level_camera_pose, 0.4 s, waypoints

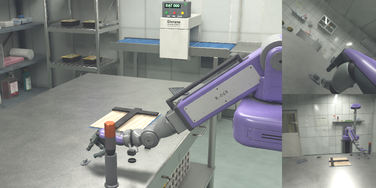R -180 607 1319, -64 75 18, -72 -67 20, 5, tips 15 30 122, 15 65 123, 7 36 84, -9 30 76, -18 31 68. Base. Camera 652, 0 28 96, 100 1 0
R455652580436575518428433520005t500500500i500500500m500500500r500500500l500500500 B500500500

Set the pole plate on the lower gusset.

R452647580450586513418448523006i500499500m500500502r500501502l500501503
